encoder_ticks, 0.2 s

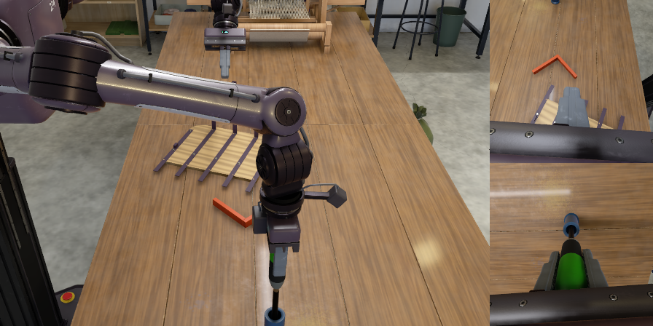R joints 109 39 -132 63 -69 27 -70, 592 -380 1016, 0 0 -100, 7 -100 0, 30. L joints 77 71 -76 93 -72 37 -153, 482 257 1073, 0 -71 -71, -100 0 0, 0. Torso joints 806. Base. Camera 533 -1010 1655, 0 82 -57, 100 0 0
3294,2489,542,2770,1261,2351,1255,30,2925,2857,1183,3108,1224,2471,311,0,806,0,0,2048

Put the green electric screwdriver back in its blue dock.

3251,2497,577,2760,1265,2320,1249,0,2925,2858,1183,3108,1223,2471,311,0,806,0,0,2048
